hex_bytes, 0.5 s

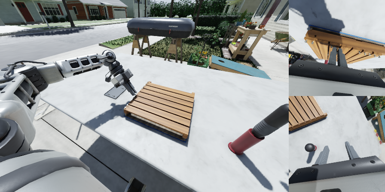R 428 107 197, 3 79 62, 66 -48 58, 52. L -58 328 419, 56 78 -27, 44 0 90, 6. Base. Head 28 40. Camera 407, 0 64 76, 100 0 0

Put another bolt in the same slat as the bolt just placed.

8008008008008008008678247FA81A800800800FFF800800800800800
